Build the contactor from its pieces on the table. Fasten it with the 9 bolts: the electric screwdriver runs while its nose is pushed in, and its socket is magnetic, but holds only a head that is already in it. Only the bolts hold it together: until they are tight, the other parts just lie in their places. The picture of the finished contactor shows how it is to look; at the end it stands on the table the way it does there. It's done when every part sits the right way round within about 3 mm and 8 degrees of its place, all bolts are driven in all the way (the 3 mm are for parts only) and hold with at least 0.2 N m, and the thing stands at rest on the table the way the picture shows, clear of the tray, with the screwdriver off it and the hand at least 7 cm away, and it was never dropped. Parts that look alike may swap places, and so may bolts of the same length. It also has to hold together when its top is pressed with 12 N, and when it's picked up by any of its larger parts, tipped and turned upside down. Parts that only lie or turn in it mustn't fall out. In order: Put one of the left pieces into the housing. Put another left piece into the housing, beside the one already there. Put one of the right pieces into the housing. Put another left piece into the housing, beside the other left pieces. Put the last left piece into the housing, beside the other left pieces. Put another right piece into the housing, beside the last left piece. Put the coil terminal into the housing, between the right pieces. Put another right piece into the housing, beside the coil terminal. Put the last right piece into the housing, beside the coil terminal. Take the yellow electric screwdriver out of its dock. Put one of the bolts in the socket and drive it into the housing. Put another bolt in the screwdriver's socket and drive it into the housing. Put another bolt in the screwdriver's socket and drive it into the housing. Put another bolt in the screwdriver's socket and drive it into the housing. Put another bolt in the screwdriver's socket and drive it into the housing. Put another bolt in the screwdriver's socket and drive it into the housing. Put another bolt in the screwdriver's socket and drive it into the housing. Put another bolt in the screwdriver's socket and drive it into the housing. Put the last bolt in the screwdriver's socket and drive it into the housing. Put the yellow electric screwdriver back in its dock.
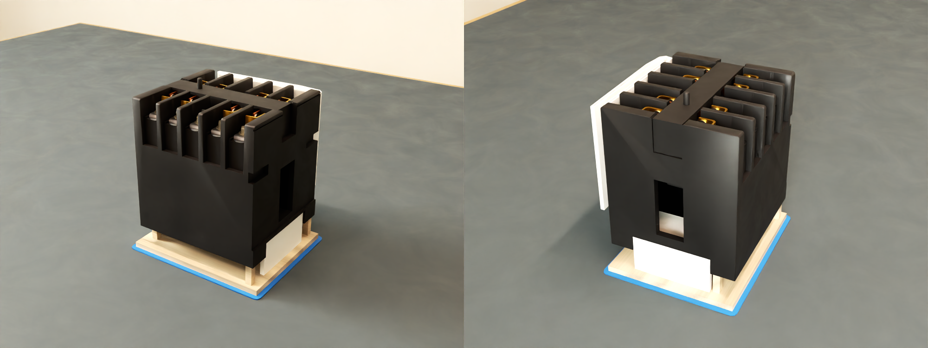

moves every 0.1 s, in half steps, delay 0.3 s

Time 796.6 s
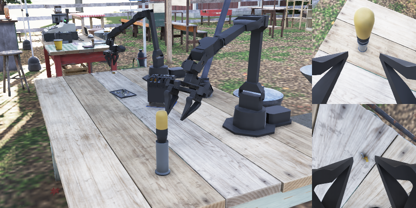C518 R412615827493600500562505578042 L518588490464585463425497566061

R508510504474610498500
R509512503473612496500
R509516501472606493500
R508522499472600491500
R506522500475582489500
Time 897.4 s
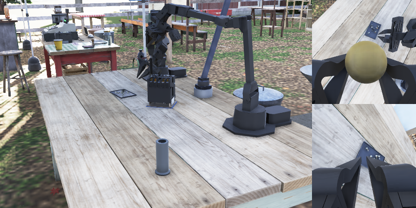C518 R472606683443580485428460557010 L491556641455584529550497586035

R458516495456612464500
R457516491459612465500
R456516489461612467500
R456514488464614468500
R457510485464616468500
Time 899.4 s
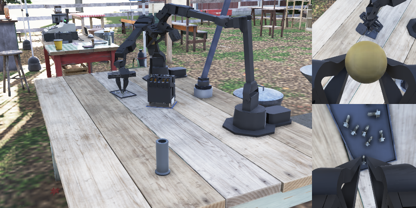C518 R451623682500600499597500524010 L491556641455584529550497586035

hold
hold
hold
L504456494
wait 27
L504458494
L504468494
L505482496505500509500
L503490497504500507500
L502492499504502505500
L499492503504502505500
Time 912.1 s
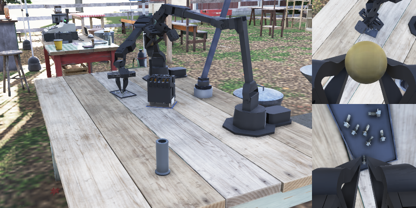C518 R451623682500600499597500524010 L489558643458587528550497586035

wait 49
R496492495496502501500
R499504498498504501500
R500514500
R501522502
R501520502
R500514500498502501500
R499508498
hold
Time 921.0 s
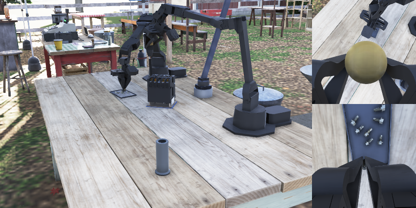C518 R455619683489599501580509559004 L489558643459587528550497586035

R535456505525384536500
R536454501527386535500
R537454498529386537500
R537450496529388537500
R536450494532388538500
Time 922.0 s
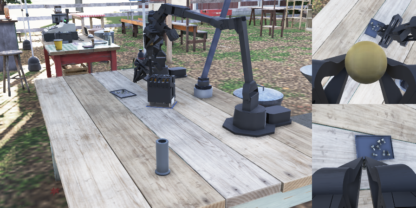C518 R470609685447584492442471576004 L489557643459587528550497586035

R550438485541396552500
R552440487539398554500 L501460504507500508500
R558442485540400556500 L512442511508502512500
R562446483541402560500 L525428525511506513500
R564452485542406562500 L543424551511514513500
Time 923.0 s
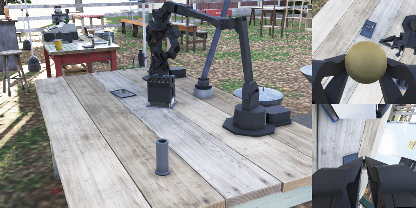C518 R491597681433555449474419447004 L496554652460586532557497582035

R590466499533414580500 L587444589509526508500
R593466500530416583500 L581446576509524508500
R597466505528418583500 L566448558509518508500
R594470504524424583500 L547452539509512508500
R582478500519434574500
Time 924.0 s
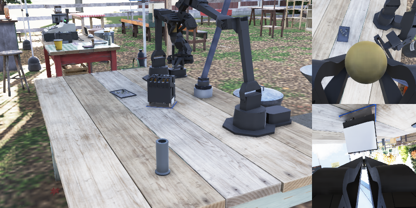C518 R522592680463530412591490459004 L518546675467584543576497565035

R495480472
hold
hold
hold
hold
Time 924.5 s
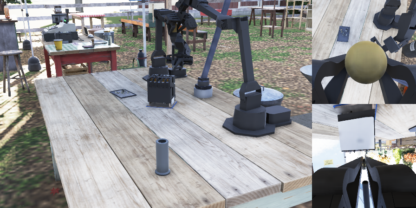C518 R520591675465530411592493461004 L518546675467584542575497566035

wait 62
L503472501506500504500
L503486501505500503500
L501500502503500501500
L501510502502500499500
L501516502
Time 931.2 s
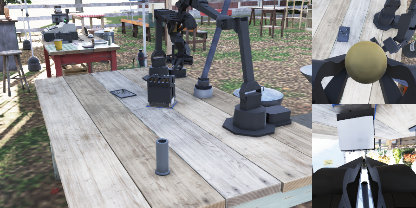C518 R521591675465529411592493462004 L518546675467584542575497566035

L501514502502500499500
L501508502502500499500
L498500501
L498496501503498501500
L498494501503498501500
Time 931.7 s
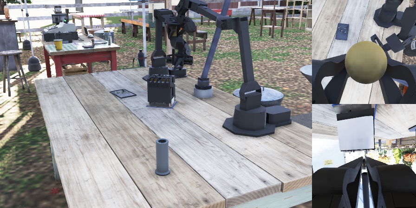C518 R521591675465529411592493462004 L518552675468586541576497565035

L498492501
hold
L498490501
hold
hold
R500482494
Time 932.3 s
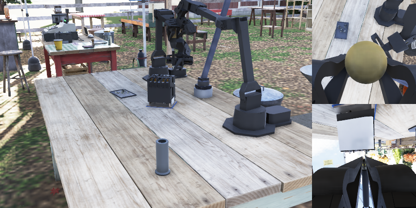C518 R521591675465530411592493462004 L518553676469586540575497566035

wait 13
L500488500503502503500
R503482495494502496500 L500486500503504503500
R503482495494502494500
L502486499501504504500
R503480495492500494500 L501488497
R504476494 L501490497501502502500
R504472494491500497500 L503496497
R502466493489500499500 L503502497500502500500
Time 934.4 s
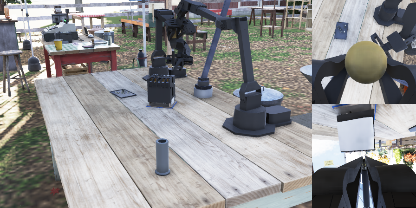C518 R521591675465530411592492461004 L518554676469586540576497565035

R502464493 L504506499499502498500
R502462493 L504506499
R502464493489500499500 L504504499
R502468493 L502500499500500500500
R502472493491500499500 L502494499503500501500
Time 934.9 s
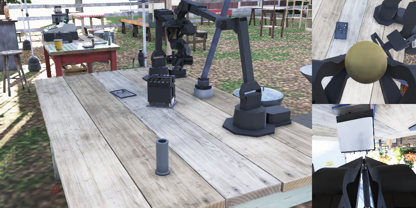C518 R521591675465530411591490461004 L518554676469586540577498564035

R502476493 L502490499
R503480495495500497500 L502484499503500503500
hold
hold
hold
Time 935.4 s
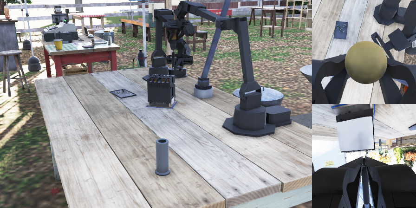C518 R521591675465530411591490461004 L518555676470587540577497564035

hold
hold
hold
hold
hold
R503478495494500500500
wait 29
R503476495494500500515
R503476495494500500511
hold
R504478494
hold
L502482499
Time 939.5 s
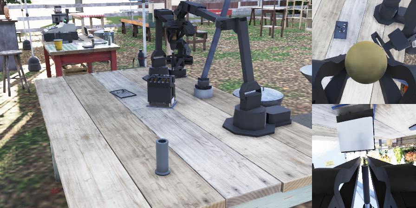C518 R521591675465530411591490460015 L518555676470587539577498564035

R505478496
R508478504 L503484501
R509478514495500497500
R511476528496502493500 L501474504506500504500
R504476537492508484500 L499462503508500504500
R481474532486524465500 L492454494510498505500
R454480520481542445500 L483442482511494507500
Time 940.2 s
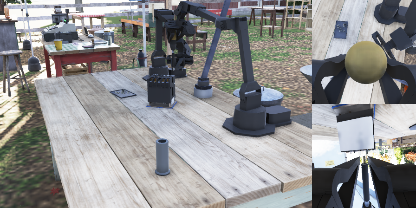C518 R521591676464530411591490460015 L518556676470587539577498564035

R425492508476560428500 L468438456511488509500
R404500503470572417503 L453436429514480510500
R396500499464582413500 L440438404515474512500
R396500499460584412495 L434446385515470512500
R401500502455586416500 L433458377513468513500
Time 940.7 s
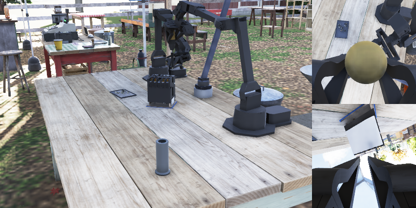C518 R513592681452536420568457440018 L514555673469587538574497567035

R406502502452588419500 L438466378510468511500
R409504505449590422500 L446470383510470511500
R413508506447590425500 L454474395510474509500
R417512509447592429500 L468476418508478510500
R422514512445594432500 L480474441
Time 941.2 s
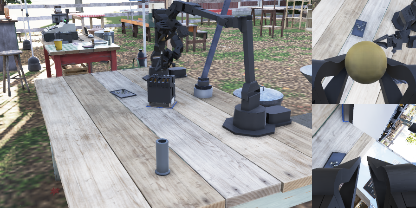C518 R493595683436550442492420440013 L501554652459585534560497580035

R426518512445596436503 L493470467507492508500
R431520515444598441500
R433524514445602445497
R436524515444604447495
R439522514445606451500
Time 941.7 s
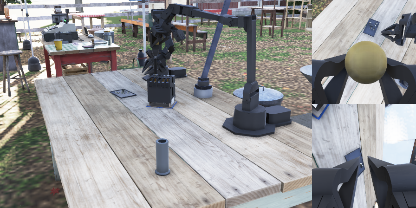C518 R478600686432564465432426496016 L496557641456585530552497586035

R444522515445606455500
R446520514446608459500
R448520513447610461500
R449518511448610465500
R451516510449612467503
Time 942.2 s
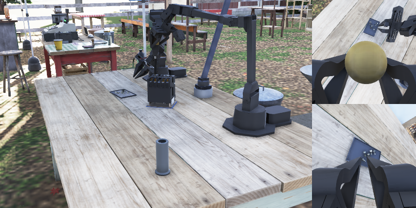C518 R466607691439578488438462568011 L496557641456585530552497586035

R454516507450614470500
R456514506452614472496
R458512506453616474500
R457510504456616475500
R456506502458618476500
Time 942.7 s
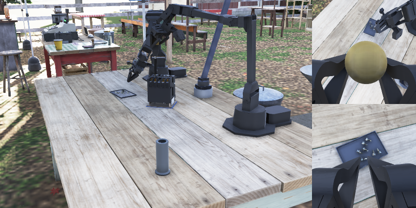C518 R458613695455589502503499600010 L496557641456585530552497586035

R456504500460618475500
R455504498461618477500
R453504497463620477500
R452504495465620478500
R452504495469620477500
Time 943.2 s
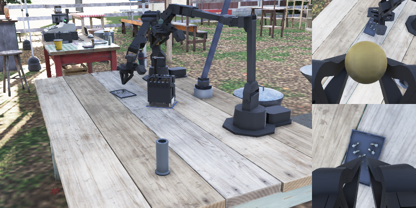C518 R450617697475597506576516563008 L496557641456585530552497586035

R454508494473616477500
R456510494478606478500
R462510494483586482500
R470506493489562487500
R478500492
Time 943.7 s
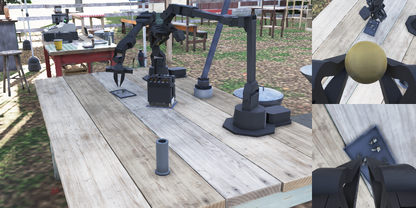C518 R442621698494600502599506486008 L496557641456585530552497586035

R487494492495516497500
hold
hold
hold
hold
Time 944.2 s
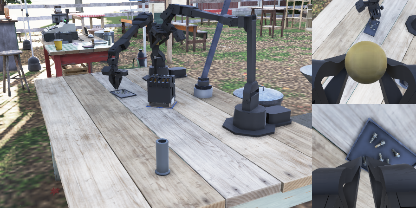C518 R440624699501600499592499460008 L496557641456585530552497586035

hold
hold
hold
hold
hold
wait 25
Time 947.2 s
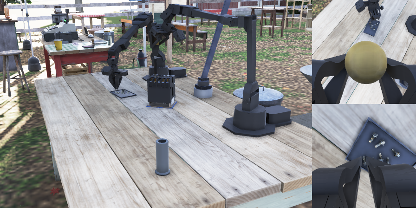C518 R439624699501600499592499460008 L496557641456585530552497586035

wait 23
L503462497
L504474499505504509500
L504486501503506509500
L503496501501506508500
L501498502502504506500
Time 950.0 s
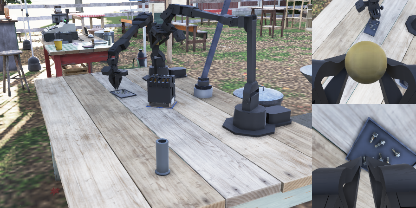C518 R439624699501600499592499460008 L496557641456584530552497586035

L499498503501502504500
L497500505501502502500
L496502506
L496502506501502502500
L496500506501502502500
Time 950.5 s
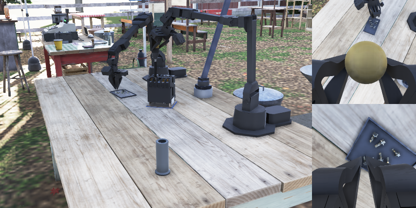C518 R439624699501600499592499460008 L496561641456585529553498585035

L497496505
hold
hold
hold
hold
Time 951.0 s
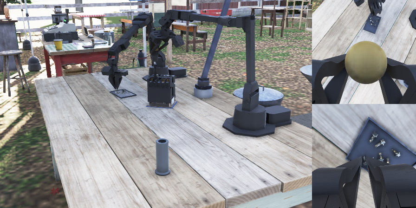C518 R439624699501600499592499460008 L495564641458586528554499584035

hold
hold
hold
hold
hold
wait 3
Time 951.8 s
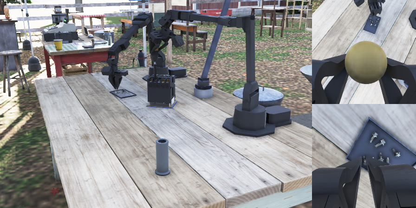C518 R439624699501600499592499460008 L495564641458586528554499584035

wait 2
L501488502503500501500
L501494502
L501498502500500500500
L503502501499500498500
L502508499
L502510499499500496500
L501510497
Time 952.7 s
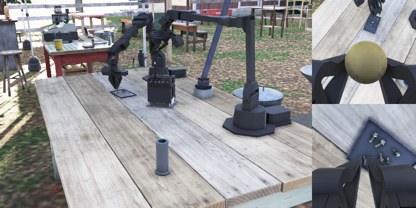C518 R439624699501600499592499460008 L495564641458586528554499584035

hold
L501510497
hold
hold
L501510497497500497500
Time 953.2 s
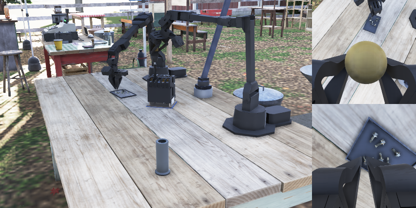C518 R439624699501600499592499460008 L495564641458586528554498584035

L501512497
hold
hold
L501510497
hold
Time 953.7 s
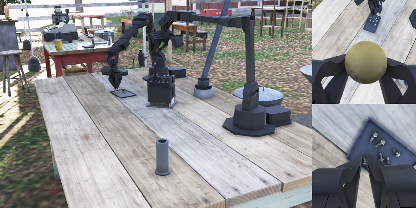C518 R439624699501600499592499460008 L495565642458586528554498584035

L502510499
hold
hold
L502510499
hold
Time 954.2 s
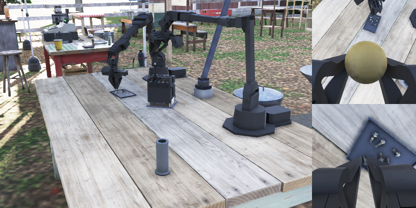C518 R439624699501600499592499460008 L495565642458586528554498584035

hold
L502510499499500496500
hold
hold
hold
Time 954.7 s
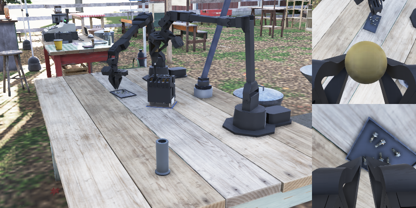C518 R439624699501600499592499460008 L495565642458587528554499584035

hold
L502510499
hold
hold
hold
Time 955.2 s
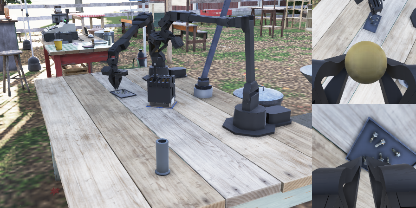C518 R439624699501600499592499460008 L495566642459587528553498584035

hold
hold
hold
L503508501497502497500
hold
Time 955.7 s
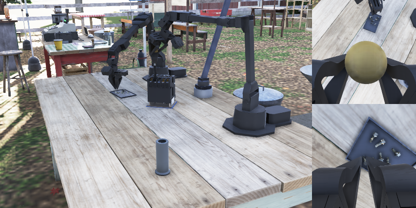C518 R439624699501600499592499460008 L495566642459587528553498585035

hold
hold
hold
hold
hold
hold
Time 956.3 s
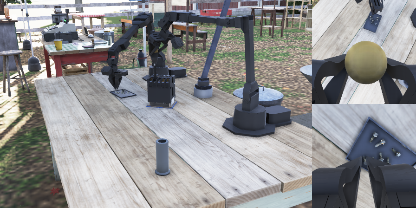C518 R439624699501600499592499460008 L495566642459587528553498585035

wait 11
L503500501500502500500
L501492502
L499482504501502504500
L496472506504500505500
L496464506
L496456506504500507500
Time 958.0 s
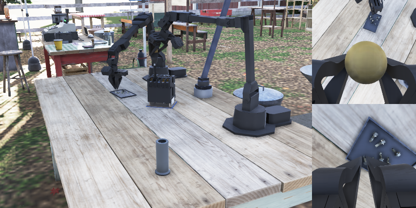C518 R439624699501600499592499460008 L495566642459587528553498585035

L496444506
L497430503
L499418503507498508500
L499424503
L499440503
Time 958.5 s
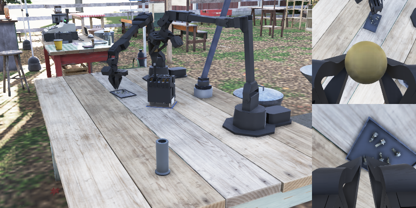C518 R439624699501600499592499460008 L494564642460588527553498585035

hold
hold
hold
hold
hold
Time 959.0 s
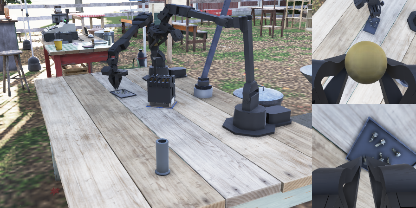C518 R439624699501600499592499460008 L495558642459587527553498585035

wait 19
R494490496496496501500
R497500497496478501500
R499512498497464503500
R498522501499462503500
R499524503499472503500
R498520501
R497512499498492501492
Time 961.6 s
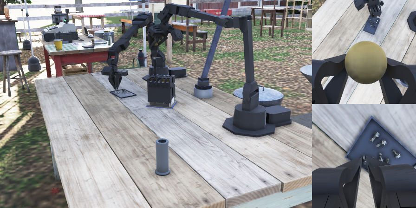C518 R439625698501600498596499471008 L494558642459587527553498585035

R497506499
hold
hold
hold
hold
